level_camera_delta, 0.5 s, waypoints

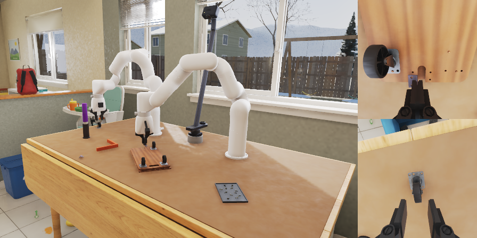R -604 411 1895, 0 100 0, 78 0 62, 32. L -192 443 1415, 1 100 1, -95 1 -31, 0. Camera 500, 0 21 98, 100 -2 0

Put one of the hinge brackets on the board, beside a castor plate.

L500509498500500500501
